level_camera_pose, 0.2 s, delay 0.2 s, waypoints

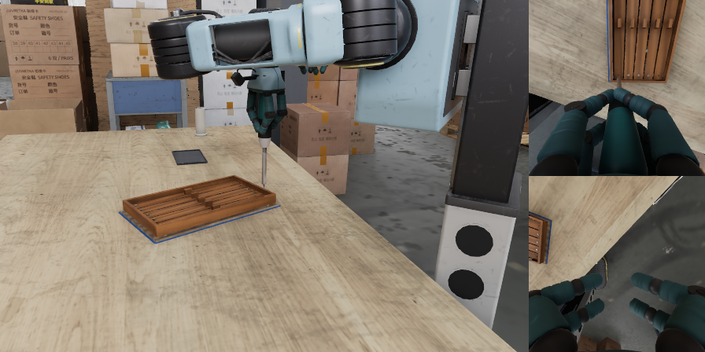R 143 133 1295, 0 100 0, 50 0 87, 30, tips 19 -23 109, 19 23 109, -19 23 109, -19 -23 109. L 8 215 990, 2 100 0, -62 1 78, 0, tips 22 3 128, 19 -8 132, -19 0 128, -19 10 133. Base. Camera 411, 1 32 95, 100 -2 0
R536533574500600500550500587030t500500500i500500500m500500500r500500500 L502554497502600500438501578000t500500500i500500500m500500500r500500500 B500500500

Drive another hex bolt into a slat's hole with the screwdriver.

L502557497502600501438501578000t497493497i500517492m500514491r500478488
